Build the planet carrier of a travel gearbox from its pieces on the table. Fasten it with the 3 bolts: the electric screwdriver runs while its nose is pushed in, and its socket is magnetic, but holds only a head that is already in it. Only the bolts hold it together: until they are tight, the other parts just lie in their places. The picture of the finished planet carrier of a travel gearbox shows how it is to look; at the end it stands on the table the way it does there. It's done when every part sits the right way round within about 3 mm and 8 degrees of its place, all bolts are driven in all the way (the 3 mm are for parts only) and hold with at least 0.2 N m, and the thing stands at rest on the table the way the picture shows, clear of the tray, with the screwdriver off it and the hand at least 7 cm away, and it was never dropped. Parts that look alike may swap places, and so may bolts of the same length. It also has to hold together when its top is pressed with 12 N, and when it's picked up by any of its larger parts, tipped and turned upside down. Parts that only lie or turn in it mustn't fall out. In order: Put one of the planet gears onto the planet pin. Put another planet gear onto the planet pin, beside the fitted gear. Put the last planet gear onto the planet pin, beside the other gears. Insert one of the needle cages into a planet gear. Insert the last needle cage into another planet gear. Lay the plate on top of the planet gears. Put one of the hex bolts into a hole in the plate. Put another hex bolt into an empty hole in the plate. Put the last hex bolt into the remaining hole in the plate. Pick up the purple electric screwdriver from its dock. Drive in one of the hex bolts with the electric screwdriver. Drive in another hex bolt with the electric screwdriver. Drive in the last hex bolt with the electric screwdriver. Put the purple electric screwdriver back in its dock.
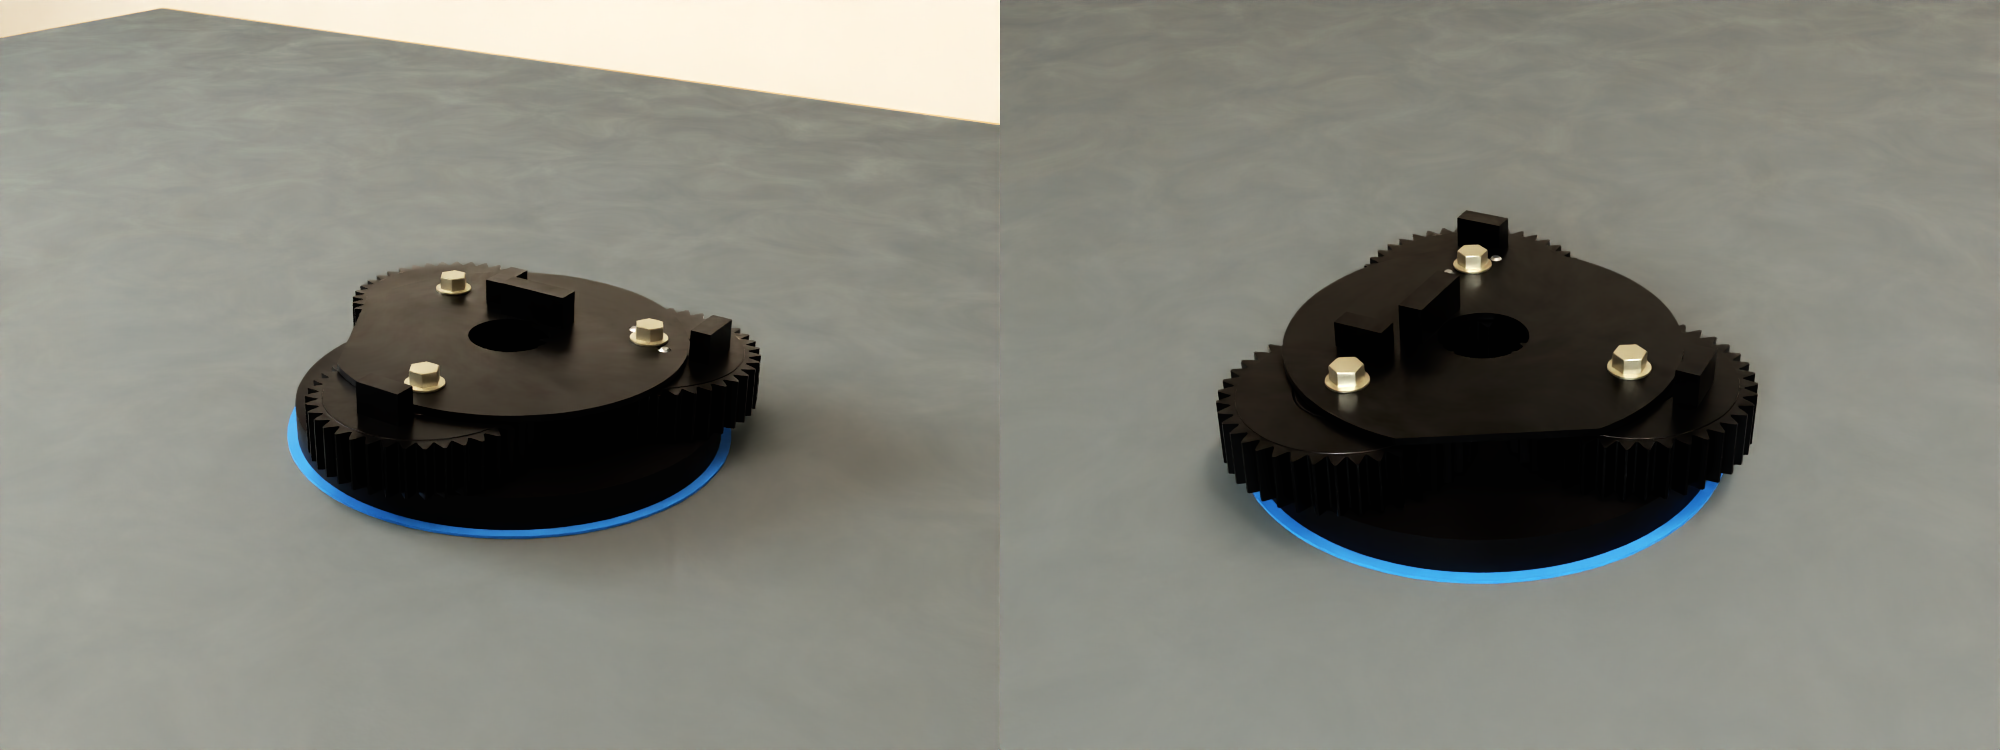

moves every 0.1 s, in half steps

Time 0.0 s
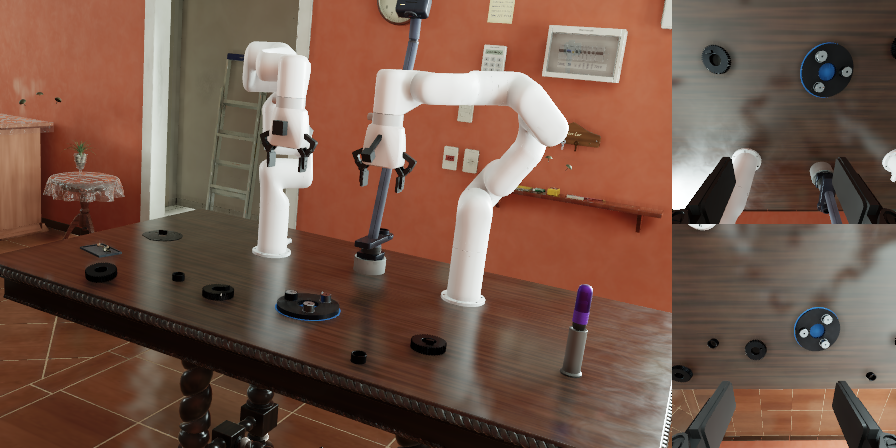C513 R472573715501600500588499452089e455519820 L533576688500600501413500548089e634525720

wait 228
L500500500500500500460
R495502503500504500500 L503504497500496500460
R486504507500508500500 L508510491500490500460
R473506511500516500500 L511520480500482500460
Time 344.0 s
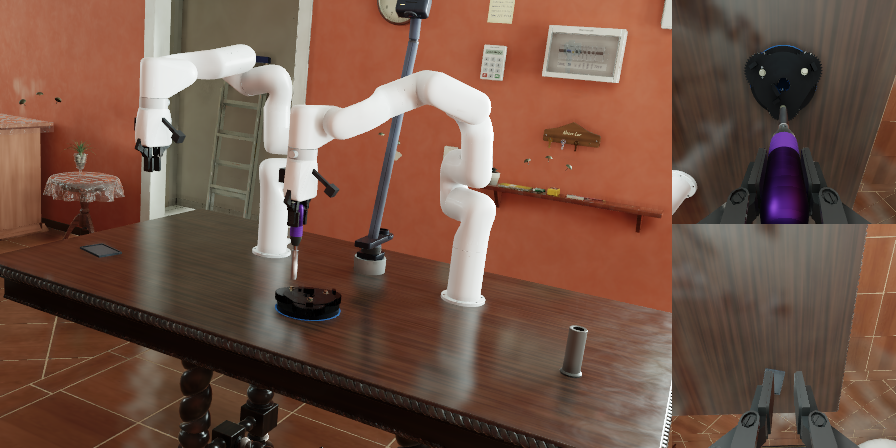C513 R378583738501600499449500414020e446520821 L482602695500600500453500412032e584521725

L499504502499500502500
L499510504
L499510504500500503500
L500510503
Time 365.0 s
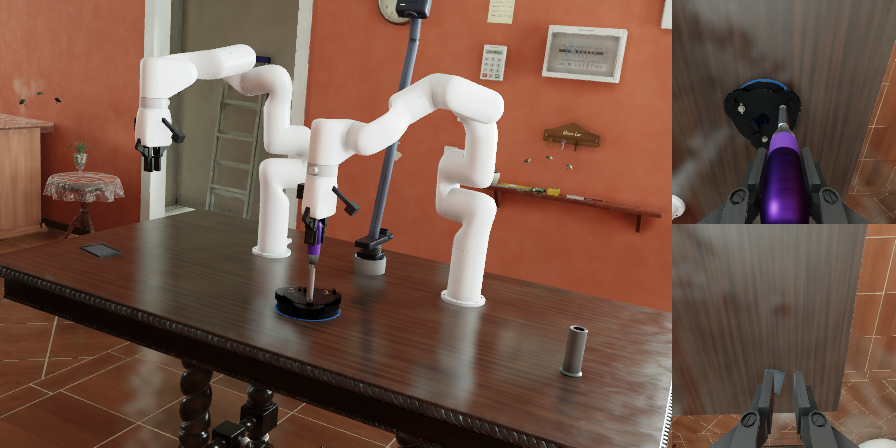C513 R378582738501600499449500414020e446520821 L494608676497600499453498412033e589520723

L502514504
L500514503
L499514502
L498514499
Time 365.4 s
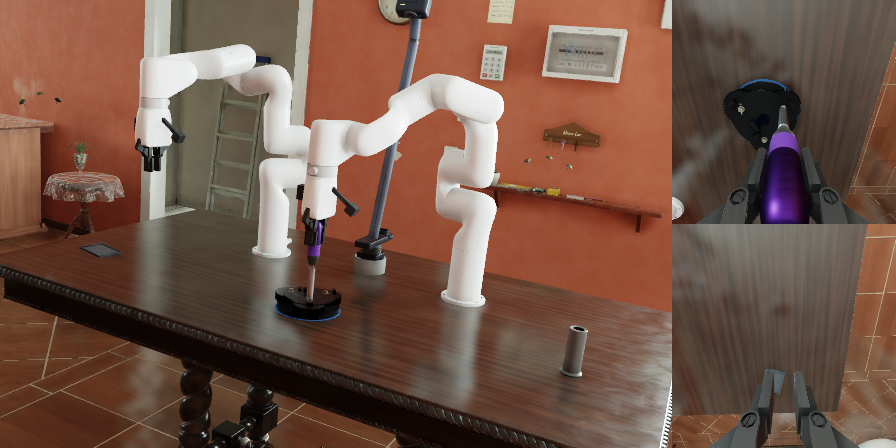C513 R378582738501600499449500414020e446520821 L494609676498600499453498412033e589520723

L503514497
L507514498
hold
L506516502
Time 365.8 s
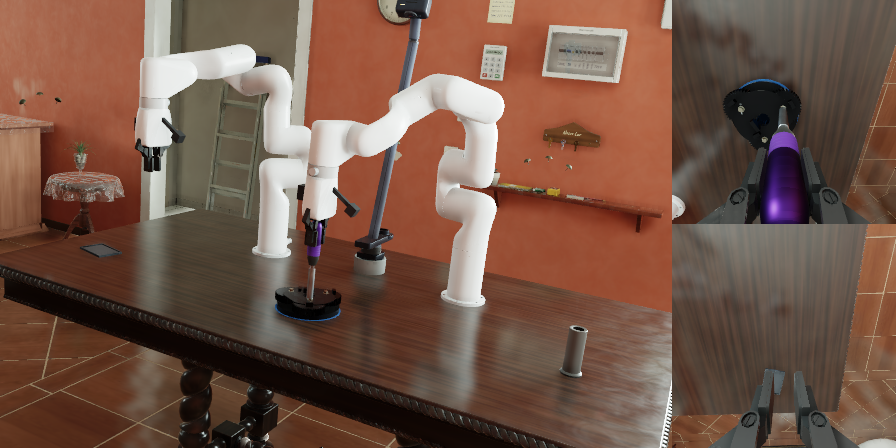C513 R378582738501600499449500414020e446520821 L494609676497600500453499412033e589520723

L505516504
L503516505
hold
L500518503
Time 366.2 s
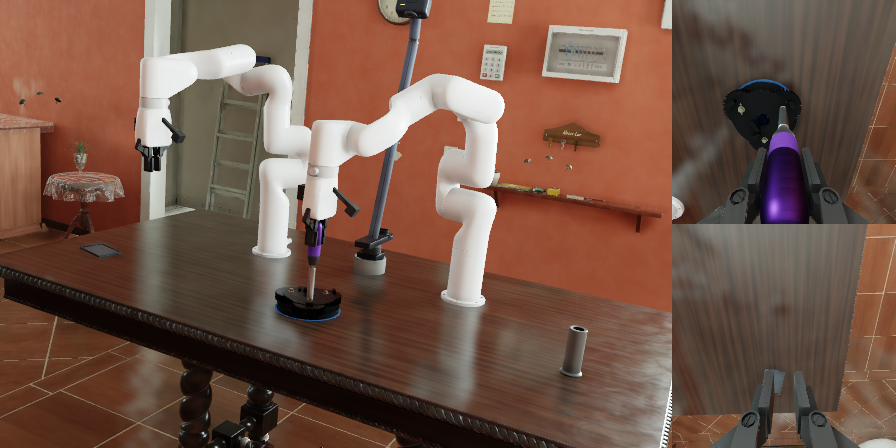C513 R378582738501600499449500414020e446520821 L495609676497600499453498412033e589520723

hold
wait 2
L502516501
hold
hold
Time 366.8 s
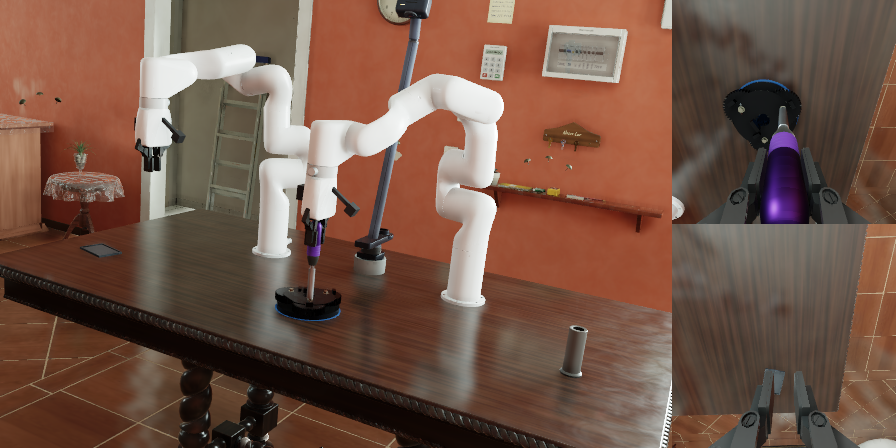C513 R378582738501600499449500414020e446520821 L494609676498600500453498412033e589520723

hold
hold
hold
hold
L503518503
hold
hold
L502516501
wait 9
L503506503
L503496503
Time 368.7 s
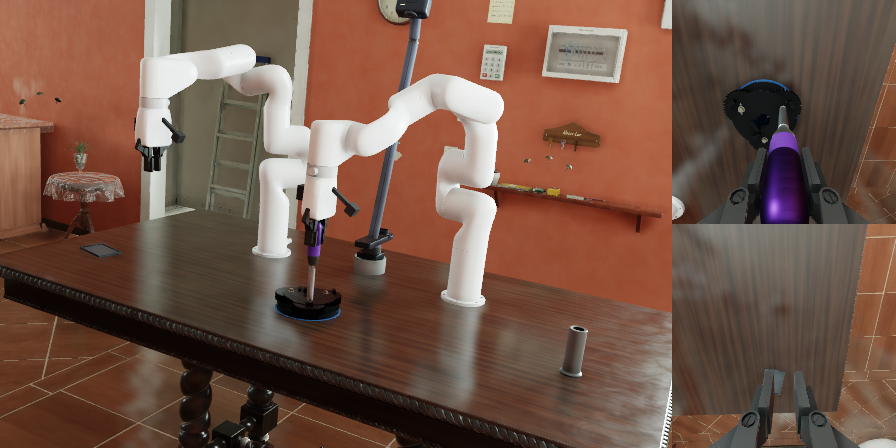C513 R378583738501600499449500414020e446520821 L494609676497600499453498412033e589520723

L503486503
L502478501
L497468500
L497468497
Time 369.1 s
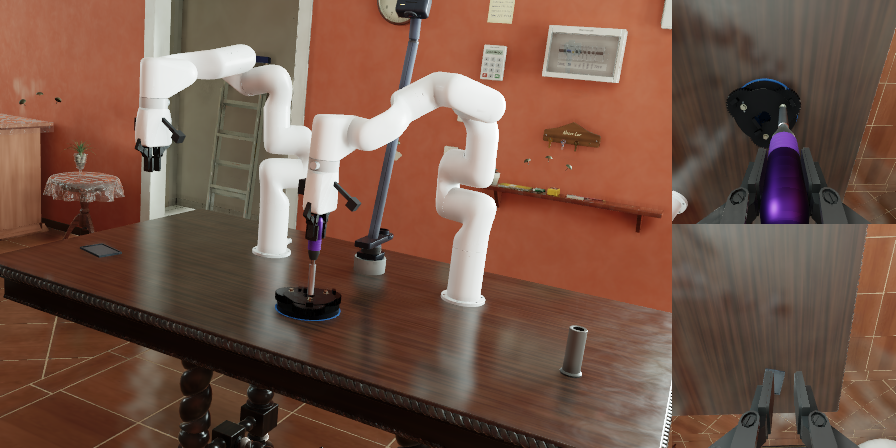C513 R378583738501600499449500414020e446520821 L494604676497600499453498412033e590520724

L498482499
L497488500
hold
L500498500
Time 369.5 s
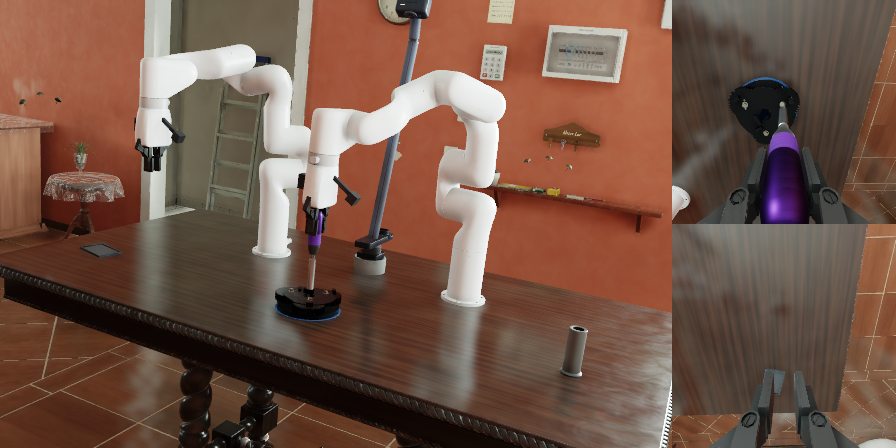C513 R378583738501600499449500414020e446520821 L494602676497600500453498412033e590520724

hold
hold
L500498500
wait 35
L500500500
L500506500
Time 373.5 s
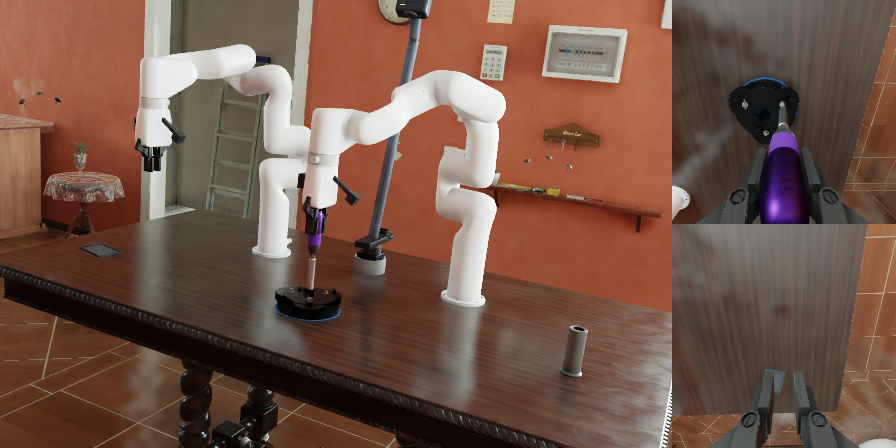C513 R378583738501600499449500414020e446520821 L494602676497600499453498412033e590520724

L502512501
L503514500
L501512498500502500500
L501512498
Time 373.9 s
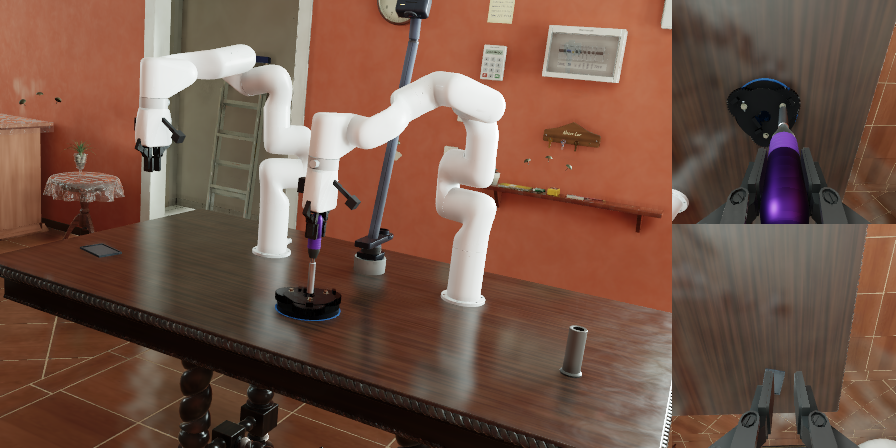C513 R378583738501600499449500414020e446520821 L494605676497600500453498412033e590520724

L500514500
L500512500
L500512500
L500512500
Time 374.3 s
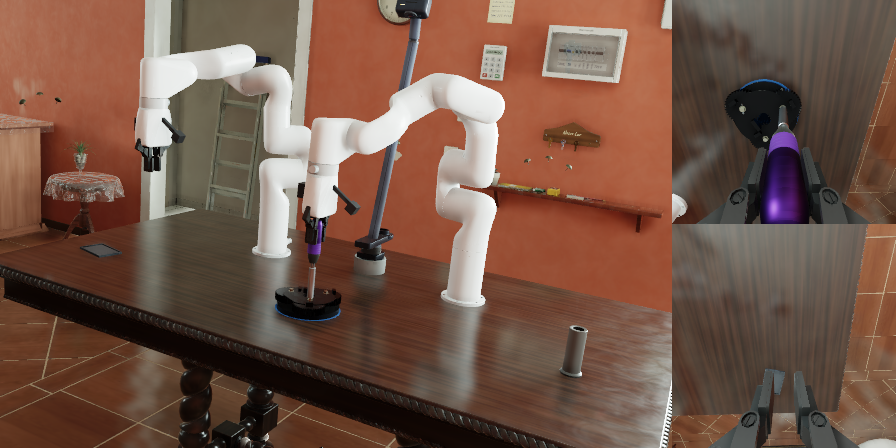C513 R378583738501600499449500414020e446520821 L495608676497600500453498412033e589520723

L500512503
L502516504
L502514507
L499512504
